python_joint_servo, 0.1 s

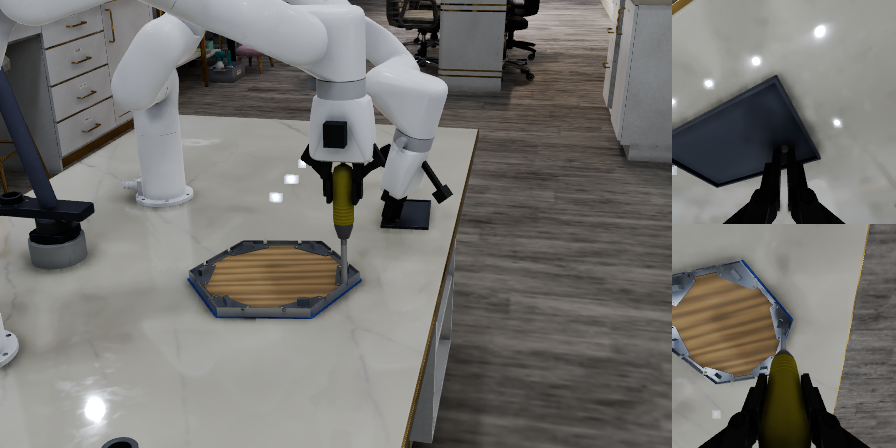R joints 38 23 -6 93 2 63 -58, 550 -17 185, 1 -1 -100, 100 -1 1, 34. L joints -4 37 12 98 -13 62 -8, 582 287 31, -25 11 -96, -38 -92 0, 7. Camera 814 -1153 620, -22 89 -39, 97 23 -2
right.servo_j([0.661, 0.408, -0.106, 1.630, 0.032, 1.104, -1.013])
right.gripper.move(0.034)
left.servo_j([-0.062, 0.645, 0.207, 1.709, -0.226, 1.078, -0.133])
left.gripper.move(0.007)

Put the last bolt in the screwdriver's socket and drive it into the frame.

right.servo_j([0.710, 0.415, -0.164, 1.619, 0.061, 1.118, -0.559])
right.gripper.move(0.000)
left.servo_j([-0.062, 0.647, 0.207, 1.710, -0.226, 1.075, -0.133])
left.gripper.move(0.008)
